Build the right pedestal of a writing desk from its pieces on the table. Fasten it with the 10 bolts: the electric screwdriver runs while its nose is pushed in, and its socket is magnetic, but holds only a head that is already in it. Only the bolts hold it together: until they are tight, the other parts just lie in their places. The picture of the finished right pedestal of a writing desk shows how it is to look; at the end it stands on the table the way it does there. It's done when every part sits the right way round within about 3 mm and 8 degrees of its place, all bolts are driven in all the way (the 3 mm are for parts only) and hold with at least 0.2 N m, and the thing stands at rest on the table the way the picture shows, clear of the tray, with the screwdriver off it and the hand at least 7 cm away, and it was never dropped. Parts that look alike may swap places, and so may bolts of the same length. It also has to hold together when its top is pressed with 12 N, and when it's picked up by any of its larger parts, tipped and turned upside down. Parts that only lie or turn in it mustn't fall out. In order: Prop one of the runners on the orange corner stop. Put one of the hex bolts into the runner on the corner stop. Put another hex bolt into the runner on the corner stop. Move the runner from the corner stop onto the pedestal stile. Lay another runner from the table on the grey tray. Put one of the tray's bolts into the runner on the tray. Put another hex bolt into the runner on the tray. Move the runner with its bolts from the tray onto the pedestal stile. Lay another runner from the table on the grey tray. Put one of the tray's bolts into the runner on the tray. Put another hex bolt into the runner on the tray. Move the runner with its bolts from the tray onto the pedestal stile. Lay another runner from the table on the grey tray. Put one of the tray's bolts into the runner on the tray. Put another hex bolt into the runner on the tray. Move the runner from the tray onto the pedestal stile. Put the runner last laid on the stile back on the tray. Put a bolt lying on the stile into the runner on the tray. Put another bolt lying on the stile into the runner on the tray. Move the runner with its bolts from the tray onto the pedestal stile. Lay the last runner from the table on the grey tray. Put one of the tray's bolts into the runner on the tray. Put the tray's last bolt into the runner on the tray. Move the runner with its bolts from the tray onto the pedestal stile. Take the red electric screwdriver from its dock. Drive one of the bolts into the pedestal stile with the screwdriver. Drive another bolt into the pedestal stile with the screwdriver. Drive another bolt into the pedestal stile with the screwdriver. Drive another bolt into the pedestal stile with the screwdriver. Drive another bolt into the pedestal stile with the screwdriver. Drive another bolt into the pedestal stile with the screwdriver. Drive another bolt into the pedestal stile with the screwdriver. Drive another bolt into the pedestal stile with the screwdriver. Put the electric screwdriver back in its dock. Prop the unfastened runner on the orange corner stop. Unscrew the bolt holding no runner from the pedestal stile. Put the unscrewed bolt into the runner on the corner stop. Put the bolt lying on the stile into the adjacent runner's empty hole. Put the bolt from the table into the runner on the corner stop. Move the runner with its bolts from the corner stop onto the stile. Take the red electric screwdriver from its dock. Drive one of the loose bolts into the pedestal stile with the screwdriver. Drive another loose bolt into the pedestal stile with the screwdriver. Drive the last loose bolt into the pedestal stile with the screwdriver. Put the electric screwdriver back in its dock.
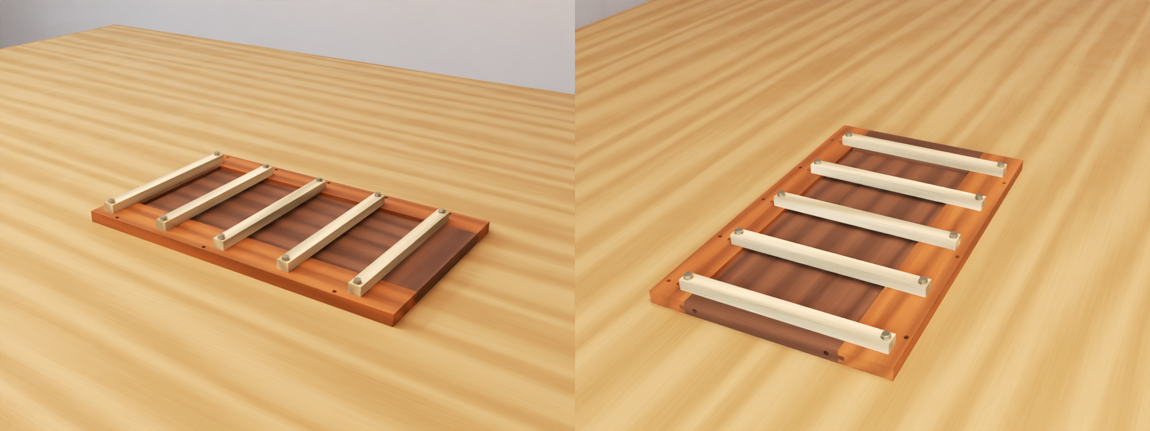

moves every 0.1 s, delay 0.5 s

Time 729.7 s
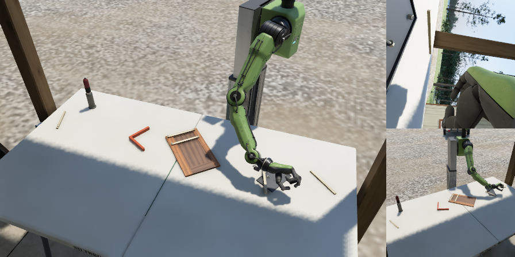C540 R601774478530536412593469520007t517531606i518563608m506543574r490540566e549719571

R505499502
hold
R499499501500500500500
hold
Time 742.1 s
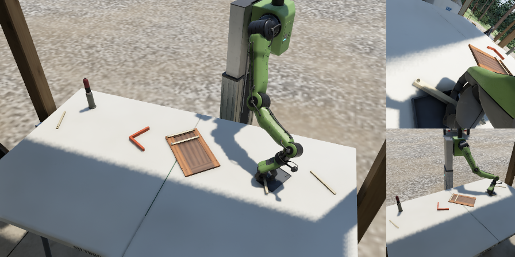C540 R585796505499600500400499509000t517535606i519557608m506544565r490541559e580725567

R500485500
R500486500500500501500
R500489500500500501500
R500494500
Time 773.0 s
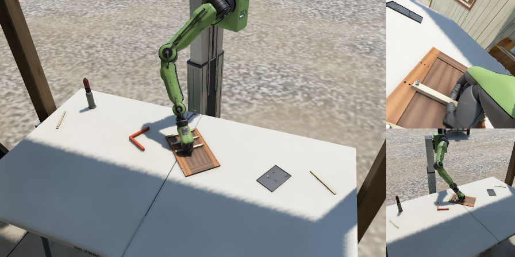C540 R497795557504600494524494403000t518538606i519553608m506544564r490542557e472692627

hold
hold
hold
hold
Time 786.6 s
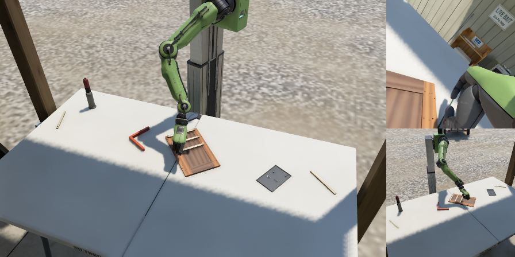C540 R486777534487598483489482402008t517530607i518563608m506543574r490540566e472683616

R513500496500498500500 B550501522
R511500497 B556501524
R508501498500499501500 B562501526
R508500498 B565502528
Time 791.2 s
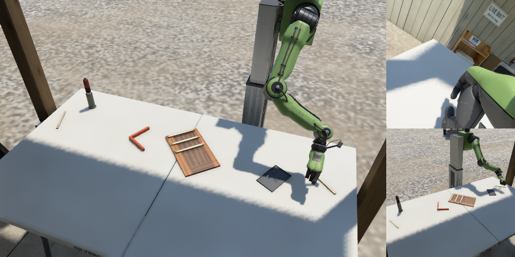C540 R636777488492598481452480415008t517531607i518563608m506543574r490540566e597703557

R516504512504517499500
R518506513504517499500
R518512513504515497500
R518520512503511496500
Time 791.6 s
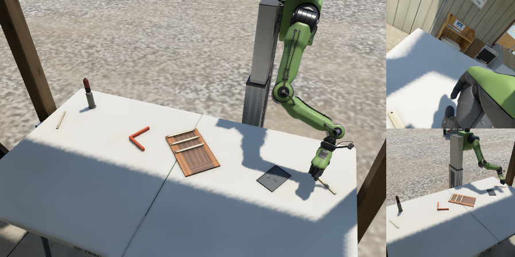C540 R642777493490599487431484430008t517530607i518563608m506543574r490540566e608709559

R513522510502506496500
R505520505501502496500
R500514501500499497500
R500507500
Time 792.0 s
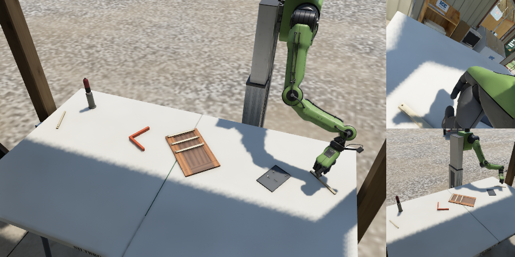C540 R649780499490599495415489449008t517530607i518563608m506543574r490540566e622713560

hold
hold
hold
hold
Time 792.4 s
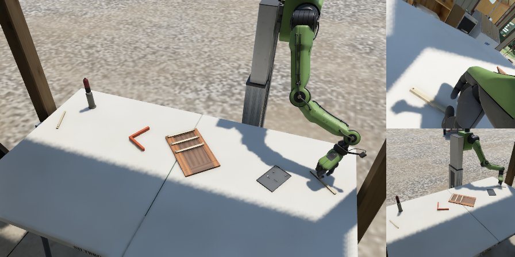C540 R653789502496600499410496456008t517530607i518563608m506543574r490540566e627715562

hold
hold
hold
hold
hold
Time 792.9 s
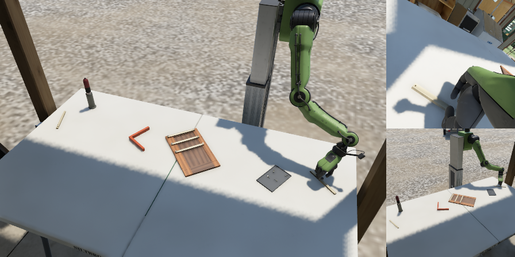C540 R654790502497600499411496455008t517530607i518563608m506543574r490540566e627715562

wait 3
R500502500
R499508498500500499500
R498514498500500498500
R499514498501501498500
R500510498
R500505499
hold
hold
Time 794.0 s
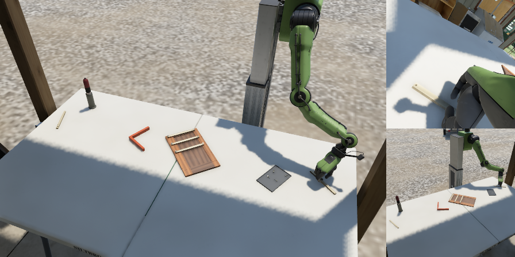C540 R653793502498600499411498455008t517530607i518563608m506543574r490540566e628715563

hold
hold
hold
hold
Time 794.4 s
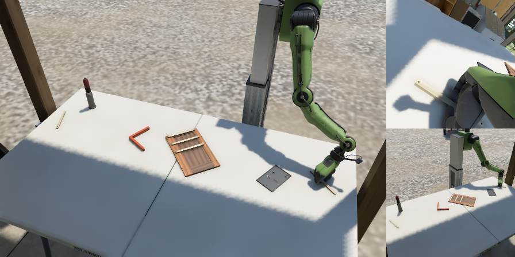C540 R653796501499600500410499455008t517530607i518563608m506543574r490540566e631715562

R500500501
R500501501
hold
R500501501
hold
R500501500
R501501500500500500500
R501501500
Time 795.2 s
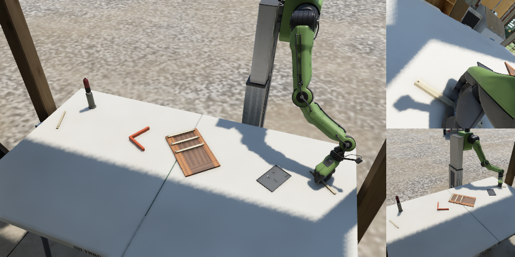C540 R653796501499600500410499455008t517530607i518563608m506543574r490540566e631715563

R501501500
R500500500
Ri500501500
R500500500
hold
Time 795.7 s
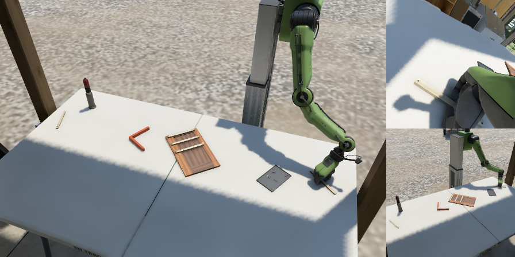C540 R653797502500600500410500456008t517530607i518563608m506543574r490540566e631715563

hold
hold
hold
hold
hold
hold
Ri500499500
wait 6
Rt500505500i500495500
hold
R500501501i500495500
Ri501495500
Rt500498499i500499499
Rt501500498i501497498m500500498r500500498
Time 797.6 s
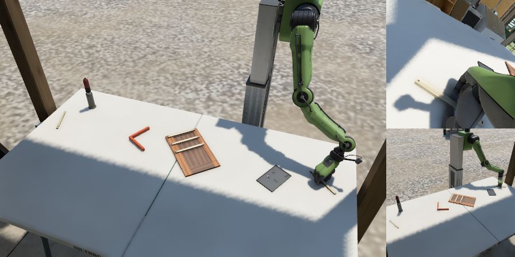C540 R653797501500600500410500455006t517531607i518562608m506543574r490540566e631715563

Rt501502498m500500497r500500497
Rt501504498i501497499m500500497
Rm500500497r500500497
Rt500503499i500497499m500500497r500500497
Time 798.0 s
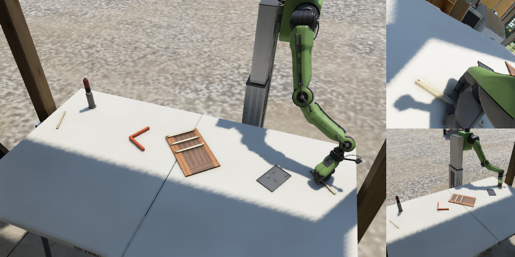C540 R653797502500600500410500456002t517534607i518558608m506543574r490540566e631715563

Ri500496499m500500497
Rm500500497r500501497
R500497500m500500497
R500491501499499501500t500503499r500501498
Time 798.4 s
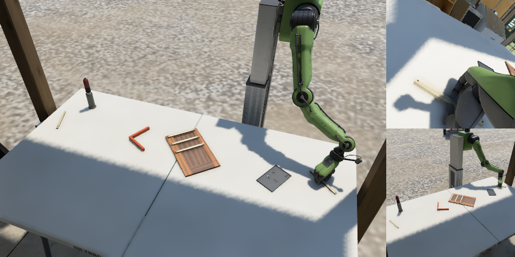C540 R653797502500600500410500456001t518535605i519557607m506543570r490540563e631715563

R500486501m500501498r500501498
R500485500499500502500
R500489500
hold
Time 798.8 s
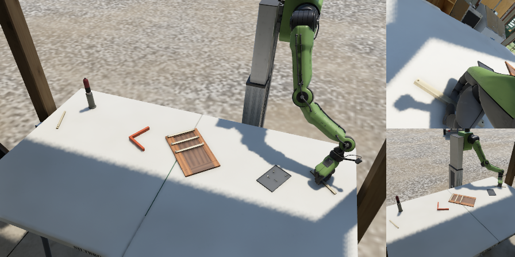C540 R653797502499600500410499455000t518534606i519557608m506543566r490541559e631715563

R500499501500500500500
hold
hold
hold
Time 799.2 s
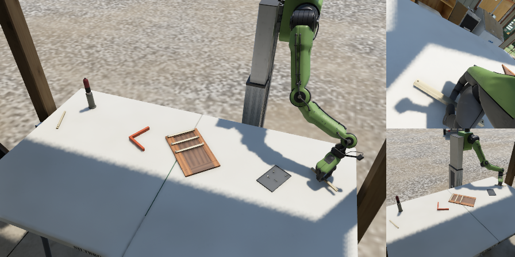C540 R653791502497600498411497455001t518534606i519556608m506544565r490542557e627715562

hold
hold
R500500500
hold
hold
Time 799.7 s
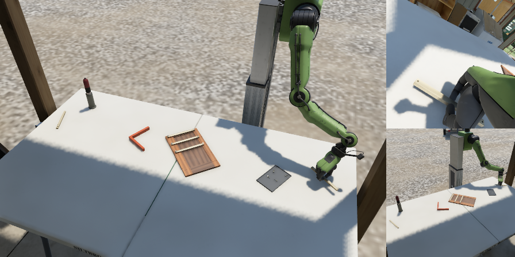C540 R653791502497600498411496455001t518534606i519556608m506544565r490542557e627715563

Ri501496498
hold
hold
hold
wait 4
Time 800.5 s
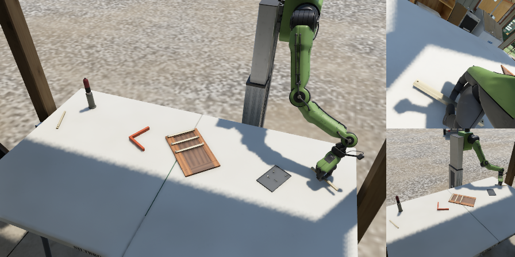C540 R653791502497600498411497455001t518534606i519556608m506544565r490542557e627715562

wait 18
Rt501503499
hold
hold
Ri500496497
hold
hold
Rt500503499i501496498
hold
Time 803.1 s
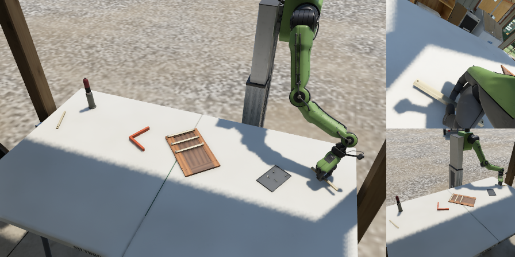C540 R653791502497600498411497455001t518534606i519556608m506544565r490542557e627715562

hold
hold
hold
R500498499500499501500
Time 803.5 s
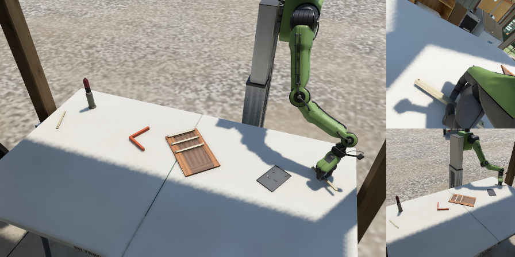C540 R653791502497600498411497455001t518534606i519556608m506544564r490542557e627715562

R499493497501497502500
R498490496503494504500
R496489496505490505500
R495489496506487506500
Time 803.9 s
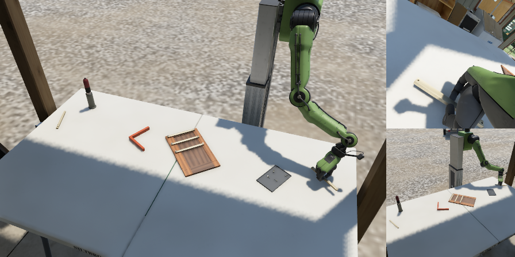C540 R653791502497600498411497455001t518534606i519556608m506544564r490542557e627715562

R494490497508486507500
R493491498508485507500
R492492498508485507500
R492493499508485507500
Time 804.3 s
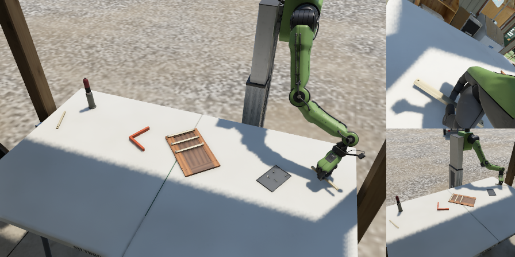C540 R652787500492600502416494447001t518534606i519556608m506544564r490542557e626714561

R493493499508485507500
R493493499509485507500
R492493499509485508500
R492494500508485508500
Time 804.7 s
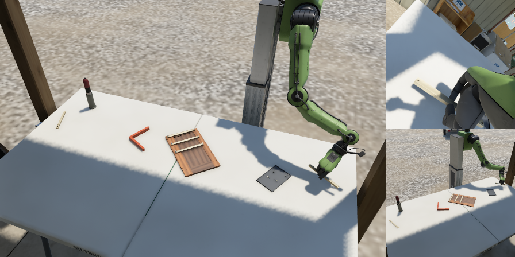C540 R648783499480597510430493429001t518534606i519556608m506544564r490542557e622712560

R492494500508485507500
R492494499508485508500
R492493499509485508500
R493494499509486508500
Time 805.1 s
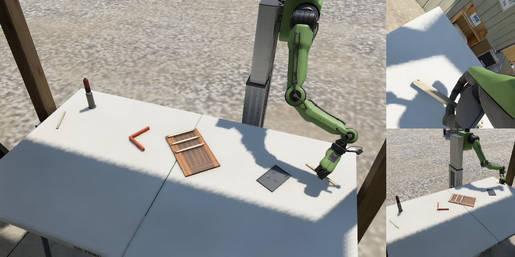C540 R645780499466592517449497414001t518534606i519556608m506544564r490542557e619711558

R493494499508486508500
R493493499508486508500
R492493499508485508500
R492493500508485509500
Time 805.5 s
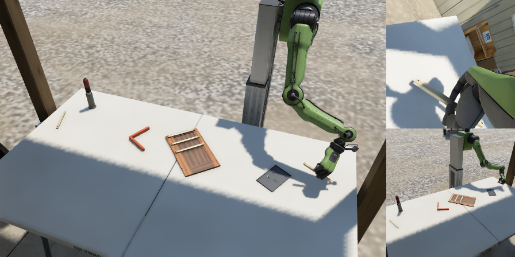C540 R641777499451585518470503405001t518534606i519556608m506544564r490542557e616710558

R493493500509486509500
R493494499509486509500
R492494498508486509500
R492493498508486509500
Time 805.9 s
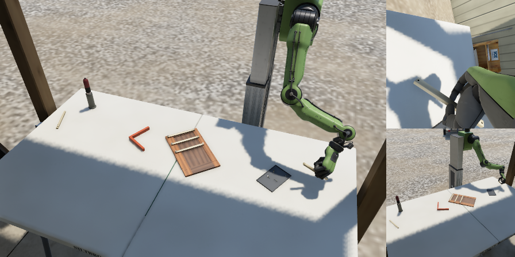C540 R637774498437576516491513401001t518534606i519556608m506544564r490542557e613709557

R493493498508486509500
R494493498508486509500
R494493498508486509500
R494494498508487509500
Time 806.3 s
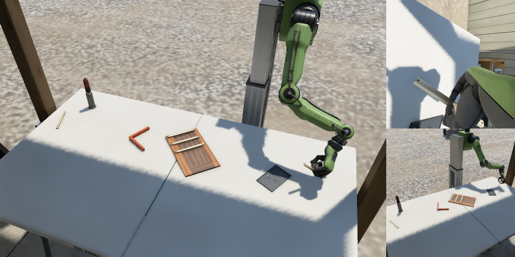C540 R633771497425565510509526404001t518534606i519556608m506544564r490542557e611708556

R494494498508487510500
R494494498509486510500
R495494497508486510500
R495494497508486510500
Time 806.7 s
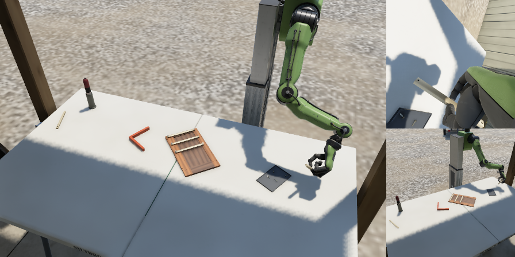C540 R630767496415553500525540412001t518534606i519556608m506544564r490542557e608706556

R495494497508486510500
R495494497508487510500
R495495497508487510500
R496497498508486510500
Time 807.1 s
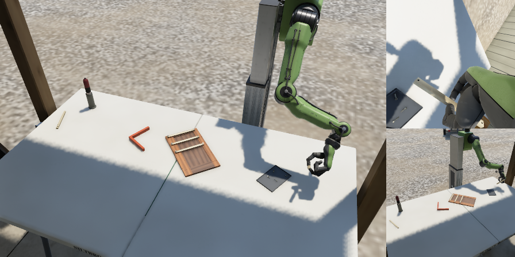C540 R627764494410541487535555424001t518534606i519556608m506544564r490542557e606705555

R497497498508486509500
R497498497508487509500
R497499498507488509500
R497501499507490507500
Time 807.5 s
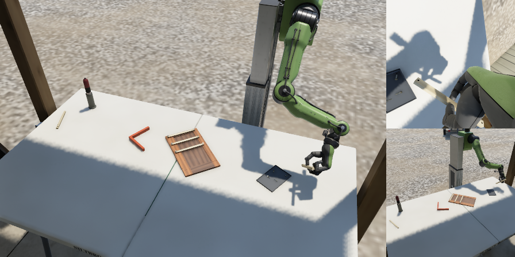C540 R625762493408529473540569440001t518534606i519556608m506544564r490542557e603704555

R498504500505492505500
R498506501504495503500
hold
hold
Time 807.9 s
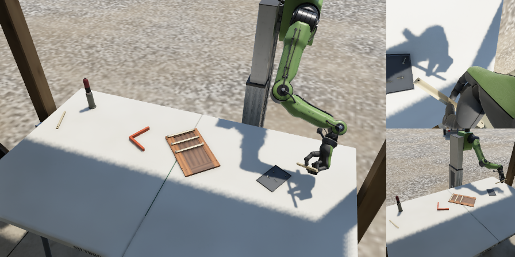C540 R624761491412521457540581457001t518534606i519556608m506544564r490542557e601703555

R501500501
hold
hold
hold
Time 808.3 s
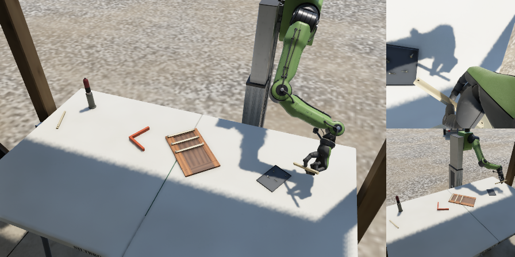C540 R623762491415519452539585465001t518534606i519556608m506544564r490542557e601703556

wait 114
B499500497
R495501500499500500500 B496500487
R486502501498502501500 B492500473
R475504502497505502500 B487500458
R469505504497506502500 B483501445
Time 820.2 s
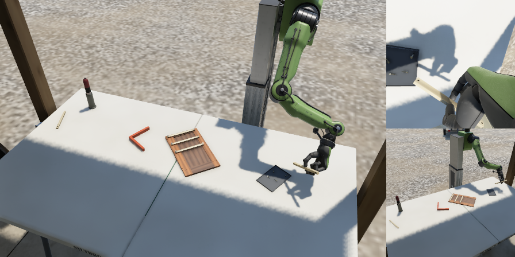C540 R623762491415519452539585465001t518534606i519556608m506544564r490542557e601703556

R469506506497505502500 B480501435
R473505507498504502500 B478501430
R482503506498503502500 B477502428
R490501505 B478502428
